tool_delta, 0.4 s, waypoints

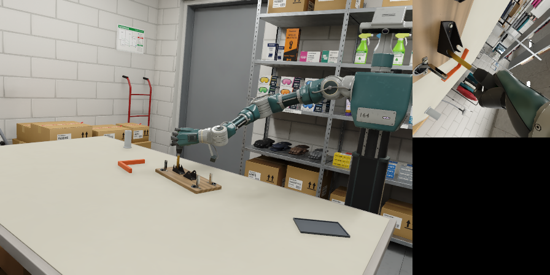R -127 272 1407, -67 11 73, -72 9 -68, 0, tips 35 65 102, 20 39 66, 5 38 66, -10 35 60, -23 34 57. Base. Camera 420, 2 18 98, 100 -9 0

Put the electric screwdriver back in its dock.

R504499500500499500501t499500500i501508491m499508493r499509496l500506492 B500500500
